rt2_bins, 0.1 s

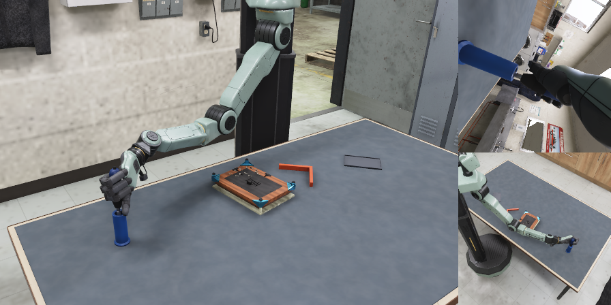R 749 -587 174, 50 -84 -22, 87 49 12, 0, tips 80 115 94, 28 67 108, 7 59 100, -16 58 93. Base. Camera 1828 -274 836, -89 5 -44, 5 100 1

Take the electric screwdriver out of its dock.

0 128 128 143 128 128 128 255 128 128 128 128 128 128 128 127 127 128 128 128 128 128 128
